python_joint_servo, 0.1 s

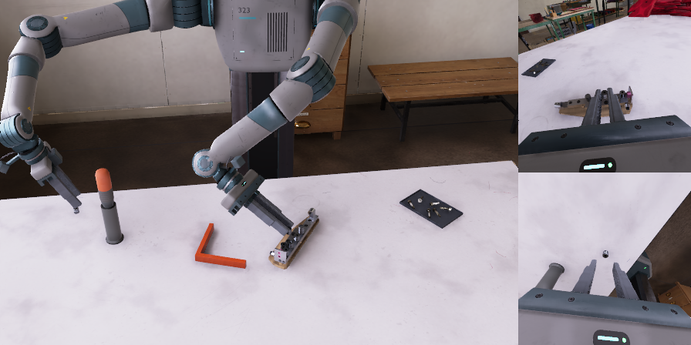R joints 85 71 -107 77 -62 74 71, 527 -537 50, -12 39 -91, -96 -29 0, 40. L joints 86 -14 -127 64 -115 104 145, 691 42 70, 41 76 -50, 88 -48 0, 15. Torso joints 682. Base. Camera 1829 -33 1032, -82 1 -57, 1 100 -1
right.servo_j([1.484, 1.236, -1.872, 1.342, -1.087, 1.297, 1.240])
right.gripper.move(0.040)
left.servo_j([1.493, -0.236, -2.216, 1.121, -2.002, 1.811, 2.522])
left.gripper.move(0.015)
torso.move(0.682)
base.move(0.000, 0.000, 0.000)

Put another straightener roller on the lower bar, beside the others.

left.servo_j([1.484, -0.239, -2.220, 1.111, -2.006, 1.807, 2.521])
left.gripper.move(0.013)
